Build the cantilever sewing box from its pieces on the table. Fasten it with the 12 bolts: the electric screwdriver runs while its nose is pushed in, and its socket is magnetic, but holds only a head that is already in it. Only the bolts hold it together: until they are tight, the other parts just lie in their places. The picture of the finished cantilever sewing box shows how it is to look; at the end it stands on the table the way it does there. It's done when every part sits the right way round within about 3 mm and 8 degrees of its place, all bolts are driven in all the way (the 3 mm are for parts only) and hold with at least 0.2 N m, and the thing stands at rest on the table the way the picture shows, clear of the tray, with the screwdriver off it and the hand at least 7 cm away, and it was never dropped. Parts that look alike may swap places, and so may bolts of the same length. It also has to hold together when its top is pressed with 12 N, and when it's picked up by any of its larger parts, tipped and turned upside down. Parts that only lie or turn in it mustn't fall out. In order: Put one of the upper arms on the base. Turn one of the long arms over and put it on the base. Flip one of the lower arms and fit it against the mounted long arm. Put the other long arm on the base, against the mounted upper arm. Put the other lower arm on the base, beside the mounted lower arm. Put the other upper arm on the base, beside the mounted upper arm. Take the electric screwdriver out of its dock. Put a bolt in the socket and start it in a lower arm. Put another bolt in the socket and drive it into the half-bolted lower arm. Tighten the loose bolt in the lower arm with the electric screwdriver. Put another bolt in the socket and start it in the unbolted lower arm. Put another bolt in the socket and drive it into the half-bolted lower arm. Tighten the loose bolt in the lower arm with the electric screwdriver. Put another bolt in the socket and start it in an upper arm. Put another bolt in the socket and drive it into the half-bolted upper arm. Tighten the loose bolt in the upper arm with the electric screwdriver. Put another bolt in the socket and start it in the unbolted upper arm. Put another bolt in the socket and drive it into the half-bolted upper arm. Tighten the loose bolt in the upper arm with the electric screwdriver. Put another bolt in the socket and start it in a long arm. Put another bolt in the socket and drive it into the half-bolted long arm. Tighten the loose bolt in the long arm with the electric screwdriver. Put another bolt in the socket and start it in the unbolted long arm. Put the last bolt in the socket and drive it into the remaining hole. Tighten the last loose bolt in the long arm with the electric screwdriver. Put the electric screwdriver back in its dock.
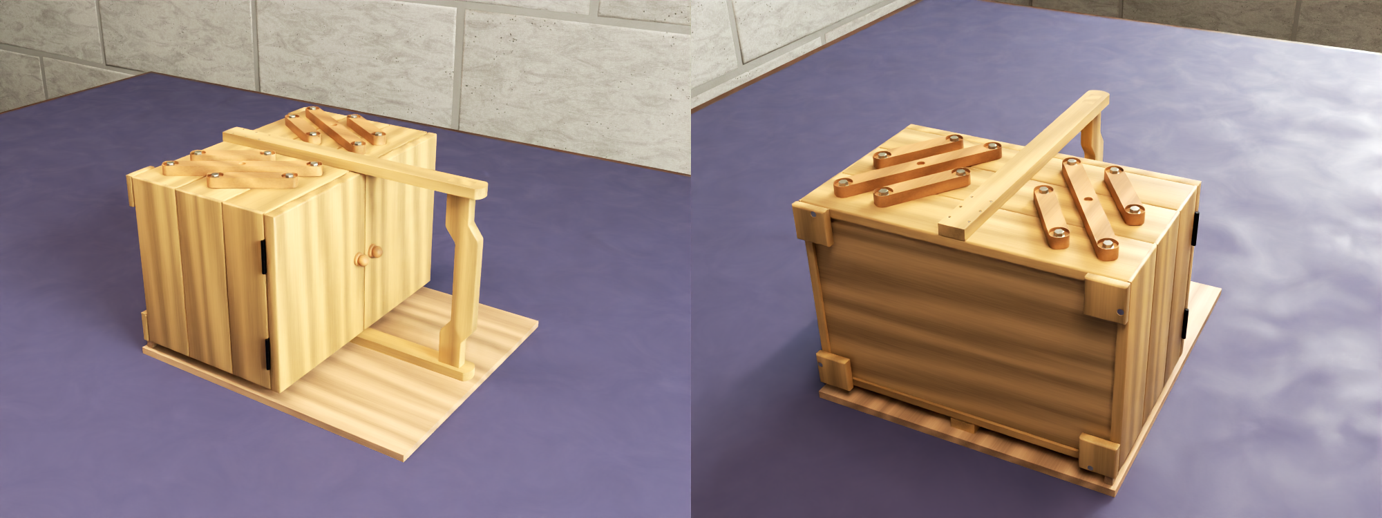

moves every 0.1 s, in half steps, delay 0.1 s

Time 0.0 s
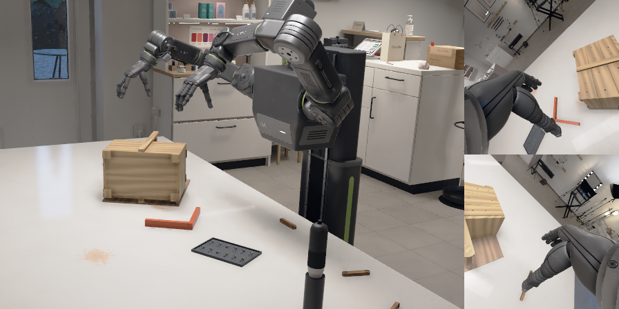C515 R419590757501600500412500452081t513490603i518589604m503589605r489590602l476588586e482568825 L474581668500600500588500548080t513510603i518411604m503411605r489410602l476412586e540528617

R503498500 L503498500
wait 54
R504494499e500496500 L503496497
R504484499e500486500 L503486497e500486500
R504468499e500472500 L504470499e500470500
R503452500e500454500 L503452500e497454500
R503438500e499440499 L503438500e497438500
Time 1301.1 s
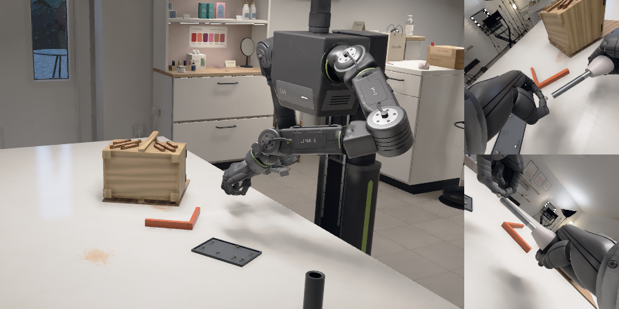C515 R502644668453586481417449478000t513540602i515547604m504529598r489539603l477539591e553623757 L505636634501597522600500497000t515466590i516456591m506462553r491463547l481465543e592576588

Ri502481491
Ri499486493
Ri499487494
Rm500500501
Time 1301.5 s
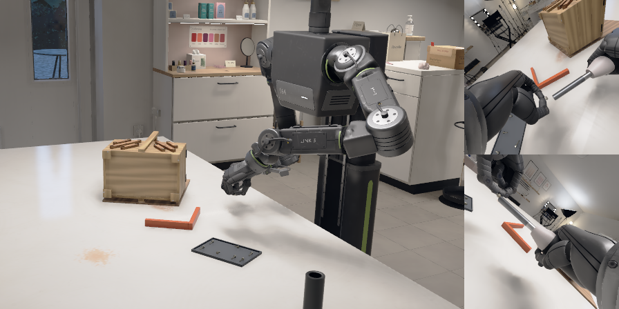C515 R502644668453586481417449478000t514540601i520545603m504529598r489539603l477539591e553623757 L505636634501597522600500497000t515466590i516456591m506462553r491463547l481465543e592576588

Rt502516493i496490495
Ri494494498l501498499
Ri495492497m500500499
Ri498485493
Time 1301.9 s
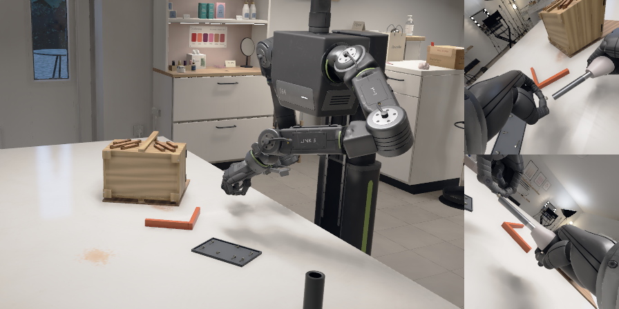C515 R502644668453586481417449478000t514541601i518547604m504529599r489539603l477538590e553623757 L505636634501597522600500497000t515466590i516456591m506462553r491463547l481465543e592576588

Ri499483492m500499499
Ri498485493
Ri496488495
Ri500484492
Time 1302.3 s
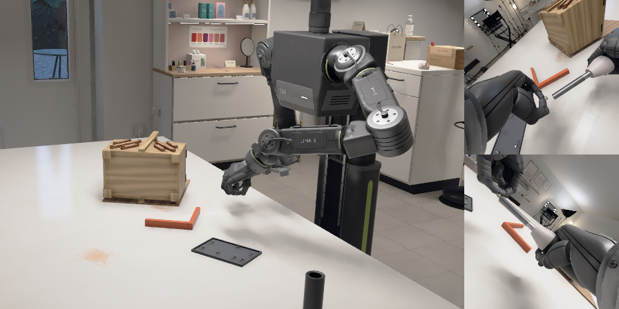C515 R502644668453586481417449478000t513540602i515547604m504529598r489539603l477538590e553623757 L505636634501597522600500497000t515466590i516456591m506462553r491463547l481465543e592576588

Ri502482491l501499500
hold
Ri501483492
Ri500484492
hold
Ri499485493
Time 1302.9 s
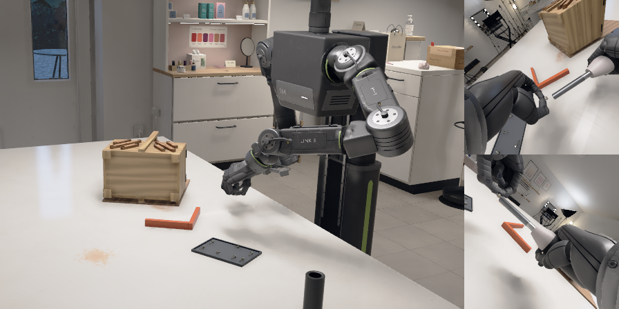C515 R502644668453586481417449478000t513540602i518546604m504529598r489539603l476539591e553623757 L505636634501597522600500497000t515466590i516456591m506462553r491463547l481465543e592576588

Ri498486494
Ri497488495
Ri495493497
Ri495492497l502498499
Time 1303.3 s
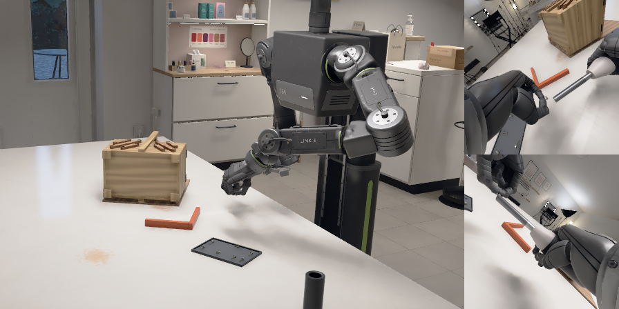C515 R502644668453586481417449478000t515540601i521545604m504529598r489539603l477539591e553623757 L505636634501597522600500497000t515466590i516456591m506462553r491463547l481465543e592576588

Ri497487494l502498499
Ri497485493
hold
Rt503516493
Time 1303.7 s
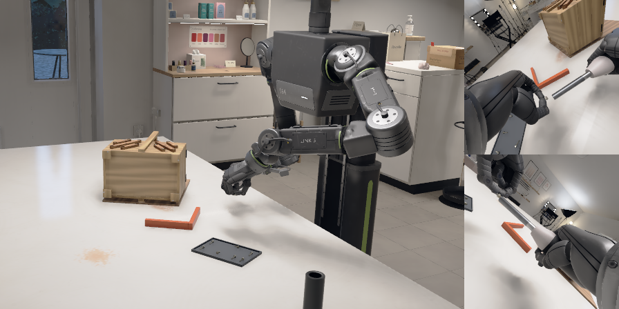C515 R502644668453586481417449478000t514540601i519546604m504529598r489539603l477539591e553623757 L505636634501597522600500497000t515466590i516456591m506462553r491463547l481465543e592576588

Ri497487494
hold
Ri498486494
Rt504517492i500483492
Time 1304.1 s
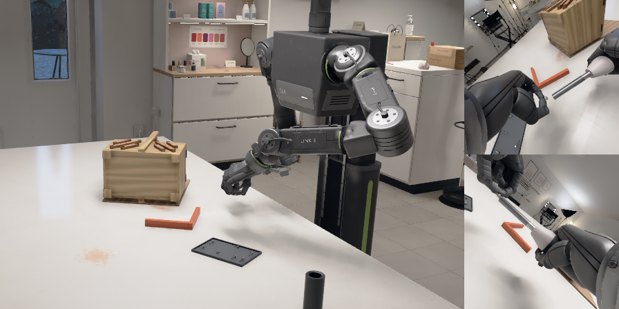C515 R502644668453586481417449478000t513540602i516546604m504529598r489539603l477538591e553623757 L505636634501597522600500497000t515466590i516456591m506462553r491463547l481465543e592576588

Ri499484492l501499499
Ri496487494
Rt502516493
hold
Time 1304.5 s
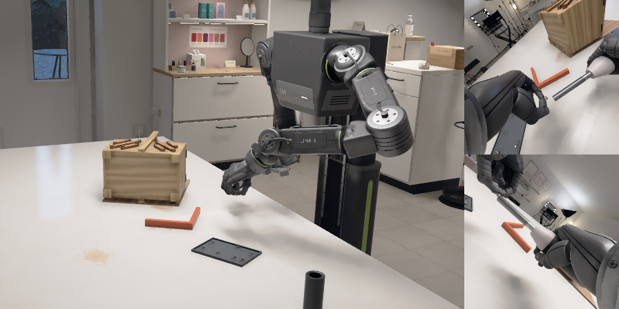C515 R502644668453586481417449478000t514540601i517546604m504529598r489539603l478538590e553623757 L505636634501597522600500497000t515466590i516456591m506462553r491463547l481465543e592576588

Rt504517492i502482491
R497496503
R494496503l500499500
R491496503i500484492
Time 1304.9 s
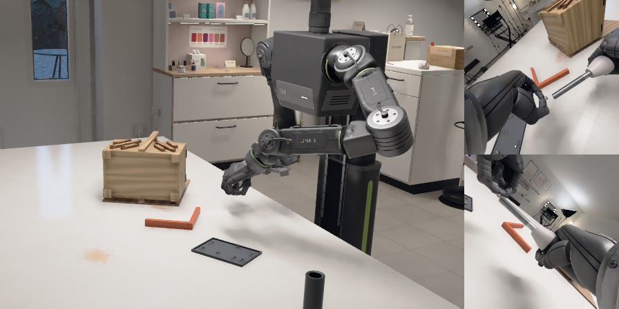C515 R502644668453586481417449478000t514539602i516546604m504529598r489539603l477538590e553623757 L505636634501597522600500497000t515466590i516456591m506462553r491463547l481465543e592576588

R492496500
R494496500i499485493l500499500
Rt503516492i497487494
R500496503
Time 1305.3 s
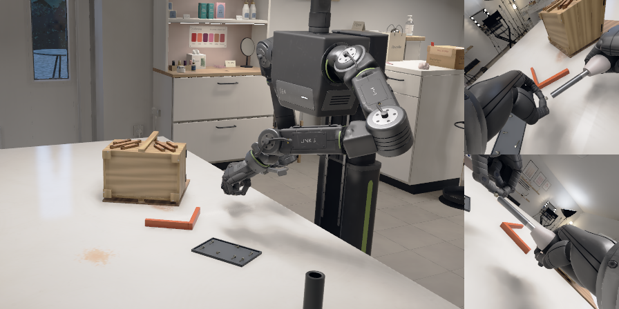C515 R500643667453586481417449478000t514540602i518546604m504529598r489539603l477539591e552623756 L505636634501597522600500497000t515466590i516456591m506462553r491463547l481465543e592576588

Ri500484492
Ri501483492
hold
hold
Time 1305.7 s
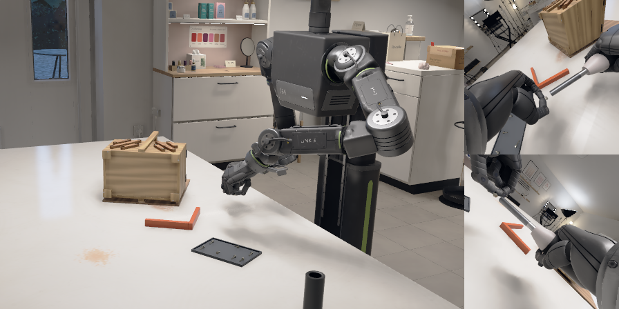C515 R500643667453586481417449478000t514540601i518546604m504529598r489539603l477539591e552623756 L505636634501597522600500497000t515466590i516456591m506462553r491463547l481465543e592576588

Ri498486493
hold
Rt502516493l501498499
hold
Ri498485493
Rt503517492
